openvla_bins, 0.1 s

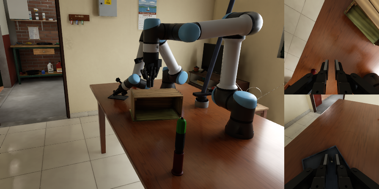R -219 -7 1706, -59 39 71, 68 -22 70, 15. L 40 -61 1015, -1 95 32, 63 -24 74, 14. Camera 561, 2 -95 -31

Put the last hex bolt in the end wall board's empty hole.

128 129 128 128 128 128 45 128 128 128 128 128 128 42
